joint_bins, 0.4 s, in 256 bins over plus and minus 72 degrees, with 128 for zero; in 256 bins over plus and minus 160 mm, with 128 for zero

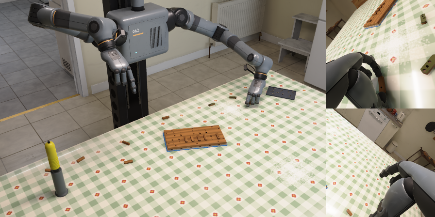R joints 46 122 -31 128 101 -56 37, 504 -360 346, 0 0 -100, 100 0 0, 71, tips 17 -13 122, 29 105 124, 6 44 75, -13 40 67. L joints 13 64 -19 95 93 -63 -52, 534 358 -1, 0 0 -100, -49 87 0, 18, tips 17 -23 107, 26 -71 107, 6 -44 69, -13 -40 61. Torso joints 589. Base. Camera 1477 -869 950, -68 48 -55, 59 81 -2

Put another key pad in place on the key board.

128 128 128 128 128 128 128 188 128 128 128 128 128 128 128 128 128 128 128 128 128 129 129 130 129 127 129 7 128 126 127 127 130 128 128 128 124 128 127 125 128 128 128 128
